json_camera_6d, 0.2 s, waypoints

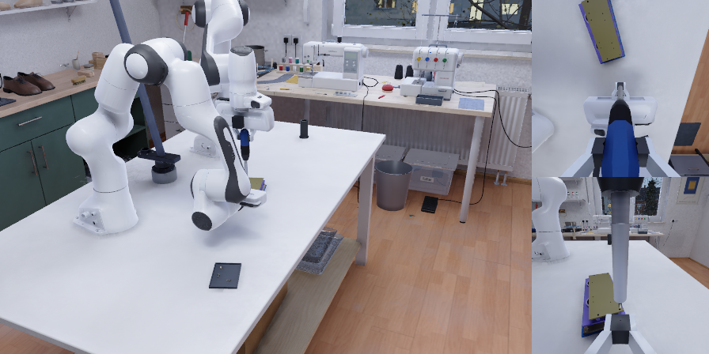R -70 36 1673, 43 -34 84, 90 16 -39, 0. L -69 -132 1603, 2 91 42, 90 17 -39, 28. Camera 1587, -2 -91 -42
{"right": {"position": [-0.070, 0.036, 1.673], "rotation": [0.001, -0.926, -0.379, 0.905, 0.162, -0.394], "gripper": 0.000}, "left": {"position": [-0.069, -0.132, 1.603], "rotation": [0.427, -0.385, 0.818, 0.904, 0.165, -0.394], "gripper": 0.028}}

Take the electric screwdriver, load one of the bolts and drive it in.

{"right": {"position": [-0.070, 0.035, 1.672], "rotation": [0.001, -0.926, -0.379, 0.905, 0.162, -0.394], "gripper": 0.020}, "left": {"position": [-0.070, -0.133, 1.603], "rotation": [0.427, -0.385, 0.818, 0.904, 0.165, -0.394], "gripper": 0.000}}
